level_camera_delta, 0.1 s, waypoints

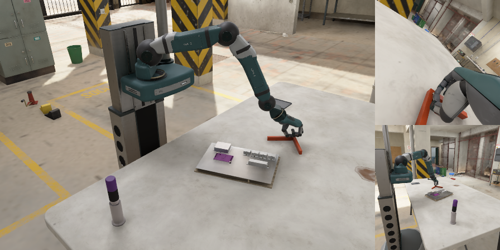R 472 797 1299, 13 99 3, 98 -12 -18, 0, tips 18 39 106, 19 51 108, 6 44 68. Base. Camera 815, -2 48 88, 100 4 0

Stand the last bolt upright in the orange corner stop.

R500500499501501500500t500502500i500499499m500500500 B500500500
